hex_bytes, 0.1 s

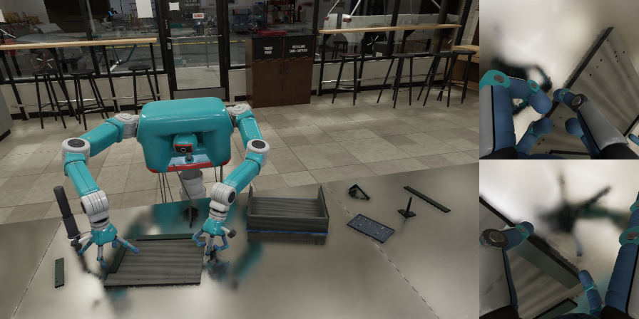R -473 764 814, -1 100 0, -2 0 100, 81, tips 0 -47 123, 97 0 108, 0 47 123, -96 0 108. L -132 771 822, -28 89 -36, 1 -37 -93, 6, tips 0 0 123, 19 0 91, 0 -19 91, -19 0 91. Base. Camera 793, -1 45 89, 100 3 0

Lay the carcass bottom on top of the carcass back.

7E780B8338008008005AB8008008008008008008008008008008008007EC7F281C800800800F48800800800800800800800800800800800800800800800
